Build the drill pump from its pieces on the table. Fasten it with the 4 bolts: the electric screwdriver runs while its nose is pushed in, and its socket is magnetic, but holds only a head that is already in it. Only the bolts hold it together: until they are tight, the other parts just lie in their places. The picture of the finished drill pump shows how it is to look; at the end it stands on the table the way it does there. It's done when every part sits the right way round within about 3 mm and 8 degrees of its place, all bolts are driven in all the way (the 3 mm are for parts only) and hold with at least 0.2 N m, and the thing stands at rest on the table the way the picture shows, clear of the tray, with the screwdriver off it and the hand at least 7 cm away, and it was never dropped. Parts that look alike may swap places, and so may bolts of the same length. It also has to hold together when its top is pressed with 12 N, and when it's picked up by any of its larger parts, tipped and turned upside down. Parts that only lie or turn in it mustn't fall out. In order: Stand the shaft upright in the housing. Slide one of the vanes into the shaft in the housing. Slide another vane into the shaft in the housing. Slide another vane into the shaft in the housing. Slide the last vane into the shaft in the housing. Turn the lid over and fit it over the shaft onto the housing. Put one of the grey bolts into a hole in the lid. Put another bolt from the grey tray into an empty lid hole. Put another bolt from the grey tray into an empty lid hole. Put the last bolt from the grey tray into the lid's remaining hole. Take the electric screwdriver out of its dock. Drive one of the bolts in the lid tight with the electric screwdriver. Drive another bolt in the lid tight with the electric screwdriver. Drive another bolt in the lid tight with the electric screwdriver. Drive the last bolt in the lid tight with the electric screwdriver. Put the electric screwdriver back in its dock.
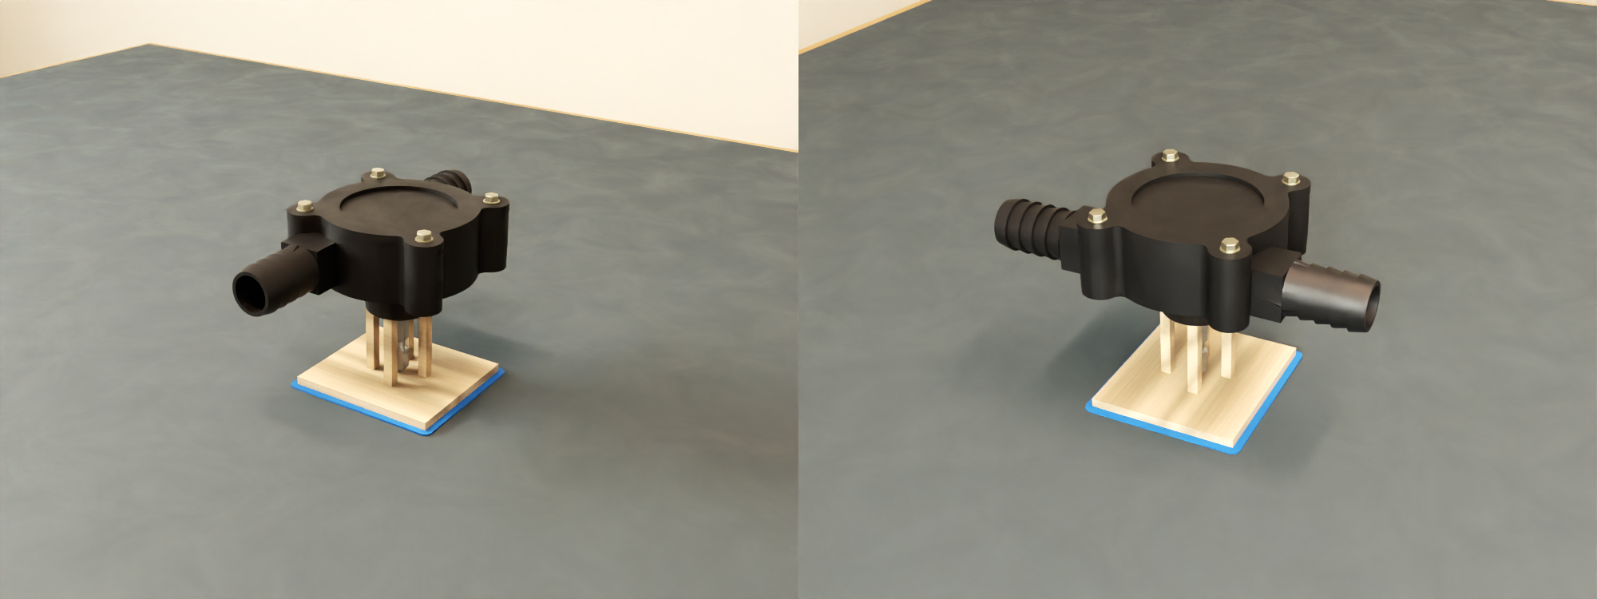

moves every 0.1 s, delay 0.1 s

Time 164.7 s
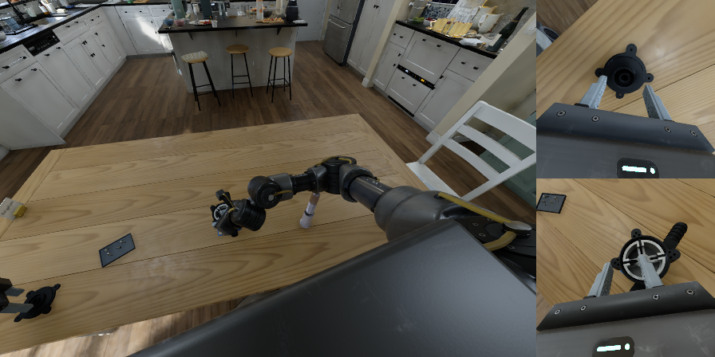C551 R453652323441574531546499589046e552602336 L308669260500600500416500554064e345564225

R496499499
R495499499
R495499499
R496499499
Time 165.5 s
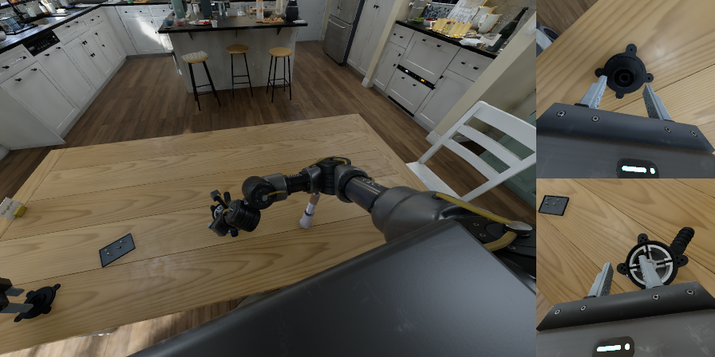C551 R450652322441574531545499589046e549603335 L308669260500600500416500554064e345564225

R500504500
R500505500
R500504500
R500502498
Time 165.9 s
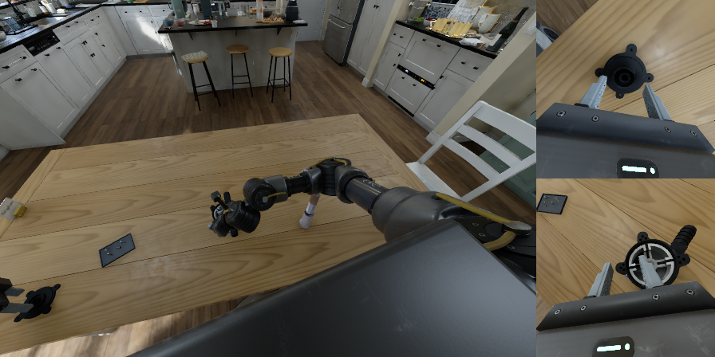C551 R450654323441574531546499589046e549603335 L308669260500600500416500554064e345564225

R499500497
R498500496
R498500497
R498500497
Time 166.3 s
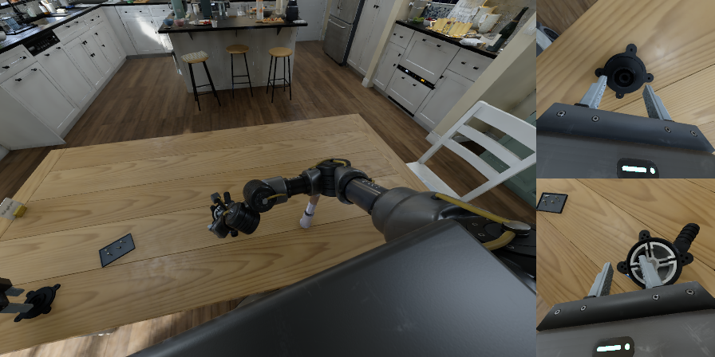C551 R449654322441574531546499589046e549604335 L308669260500600500416500554064e345564225

R499500497
hold
hold
hold
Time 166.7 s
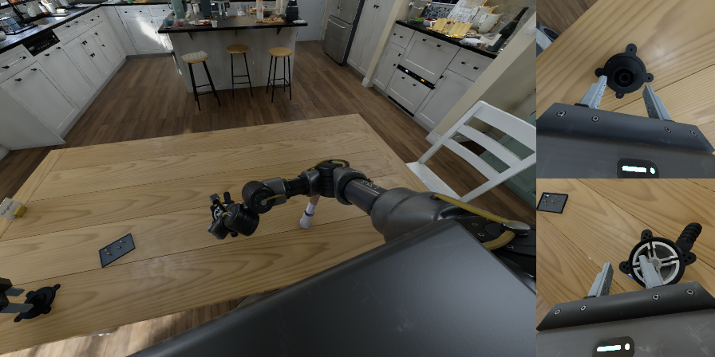C551 R449654321441574531546499589047e548604334 L308669260500600500416500554064e345564224

hold
R500500499
R501500501
R502500502
R502499503
R502498503
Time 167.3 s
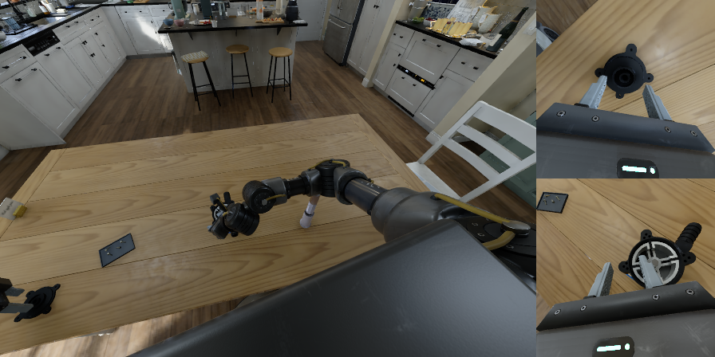C551 R449654321441574531546499589046e549604334 L308669260500600500416500554064e345564225

R502494501
R504489499
R511484497
R519483498
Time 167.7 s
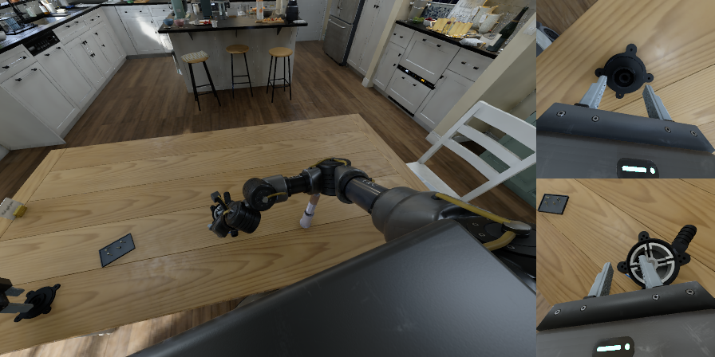C551 R450652322441574531545500589046e549603335 L308669260500600500416500554064e345564224

R516488499
hold
hold
hold
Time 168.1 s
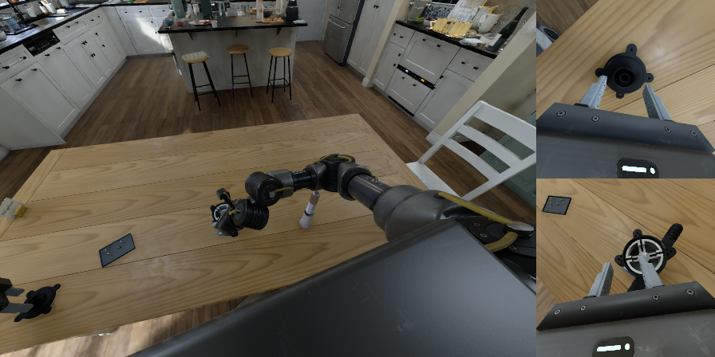C551 R456647321440574531546499589046e551601337 L308669260500600500416500554064e345564225

hold
hold
hold
hold
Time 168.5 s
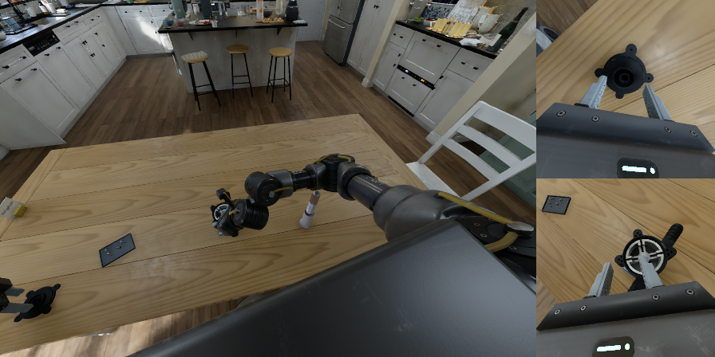C551 R456647321441574531546499589046e551601337 L308669260501600500416500554064e345564225

hold
hold
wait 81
R502499502
R505498504
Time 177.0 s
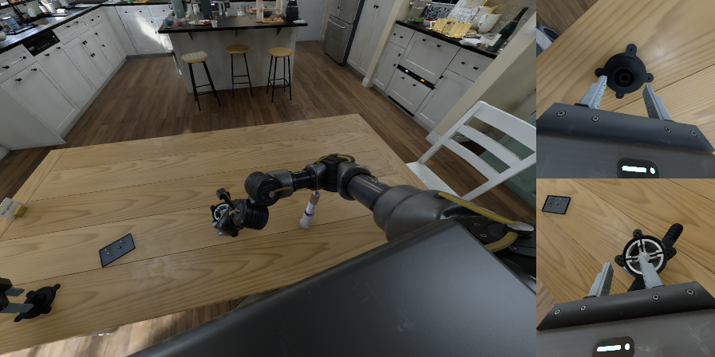C551 R456647321441574531546499589046e551601337 L308669260500600500416500554064e345564225

R512496510
R518494516
R525491523
R531489528
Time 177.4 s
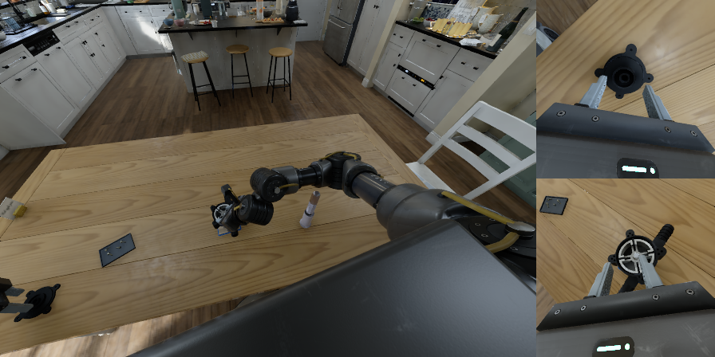C551 R460646325441574531546499589046e556599338 L308669260501600500416500554064e345564225

R536487532
R539487534
R539486534
R539486534
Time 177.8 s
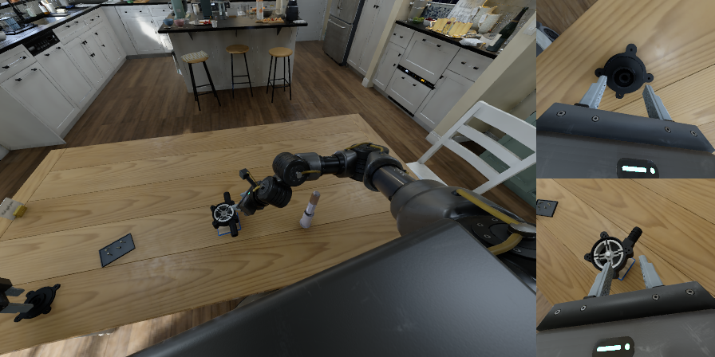C551 R473641337441574531546499589046e574593341 L308669260501600500416500554064e345564225

R538486534
R538486535
R538487535
R537488533
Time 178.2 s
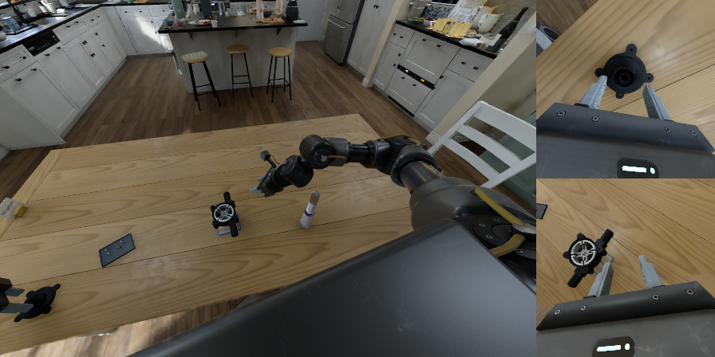C551 R489636351441574531546499589046e593585339 L308669260501600500416500554064e345564225

R533489529
R527491524
R518493517e515487496
R511496511
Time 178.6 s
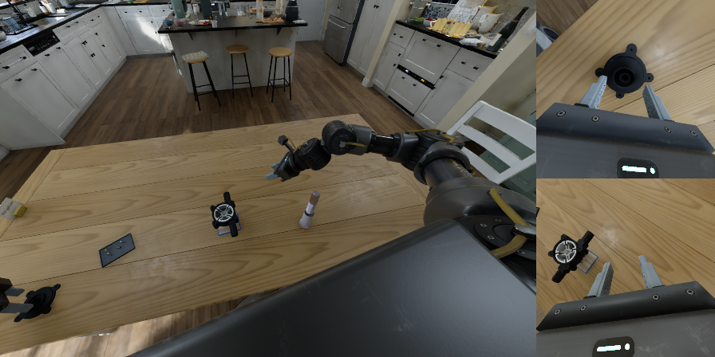C551 R502631363441574531546500589046e605579335 L308669260500600500416500554064e345564225

R506498506
hold
hold
hold
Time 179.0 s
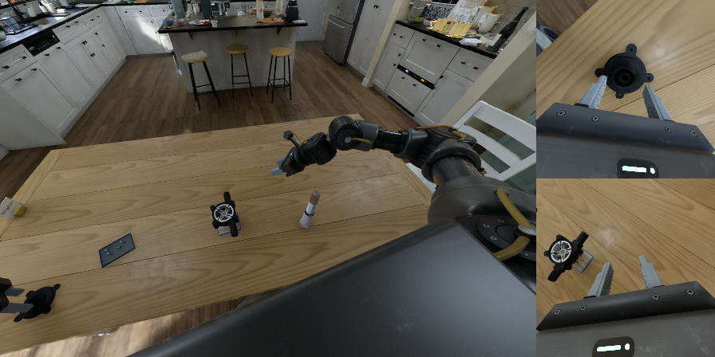C551 R505630366441574531546499589046e608576335 L308669260500600500416500554064e345564224

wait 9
L500503500
L501507500
L502512499
L502514499
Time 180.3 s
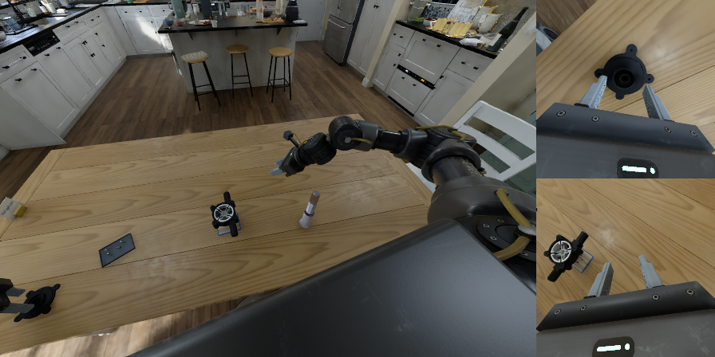C551 R505630366441574531546499589046e608576335 L308671260500600500416500553064e345564225

L501513499
L500511500
L500509500
L500507500
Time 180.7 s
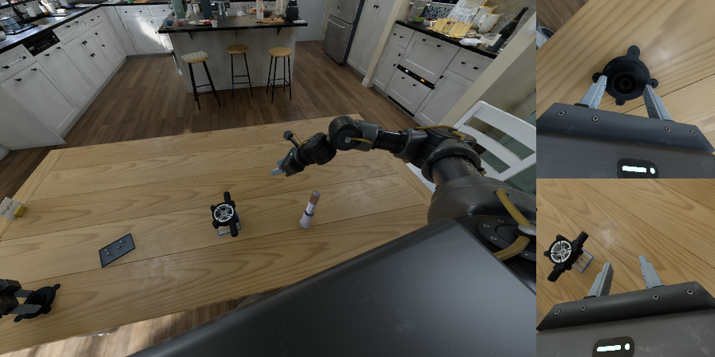C551 R505630366441574531546499589046e608576335 L309676259501600500416500554064e346568227

hold
hold
L500500500500500500460
L500500500500500500460
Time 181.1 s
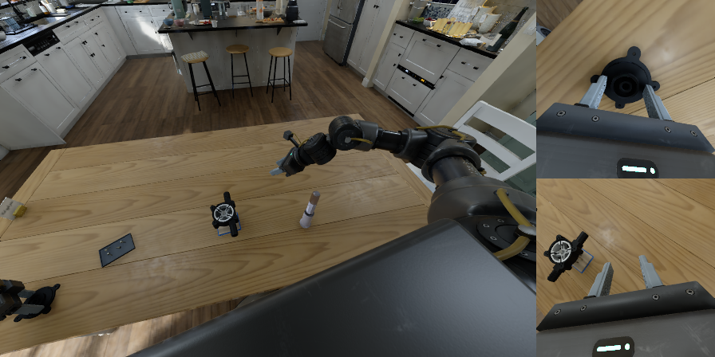C551 R505630366441574531546499589046e608576335 L308678259500600500416500554064e347569227

L500500500500500500460
L500500500500500500460
L500500500500500500490
L500500500500500500490
L500500500500500500490
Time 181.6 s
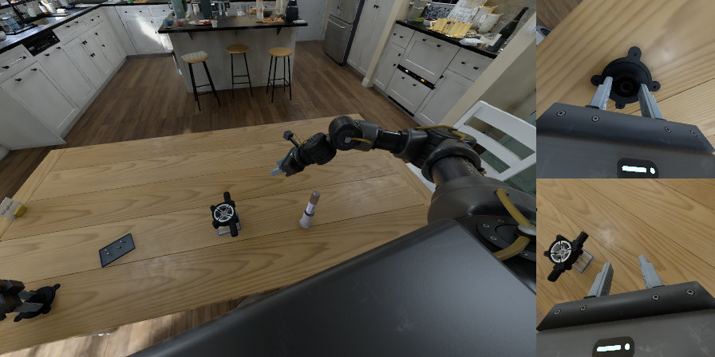C551 R505630366441574531546499589046e608576335 L308678259501600500416500553046e347570228

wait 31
R500500499500500500540 L500499500
R498499497498499499540 L500495500
R495499493497499498540 L500489500
R489499487494498497540 L502480500
R483500479491497496540 L505475501500501498500
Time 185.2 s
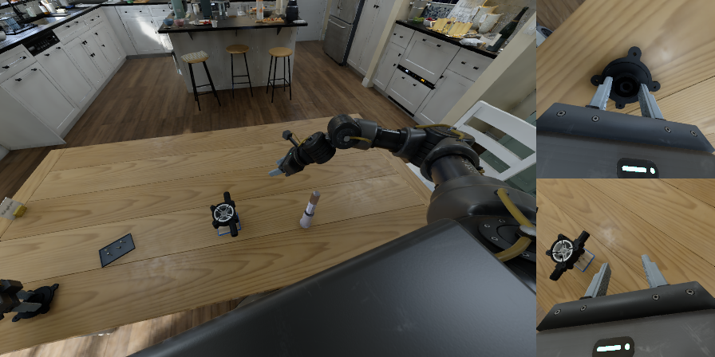C551 R504630365441576529545501589062e606575336 L308676259501600500416500554046e346568227

R477498472487496494528 L511476503502501495500
R473499466484496493500 L518483506503502493500
R469498462482497494500 L529488509504502489500
R468498460481498496500 L537489511505503485500
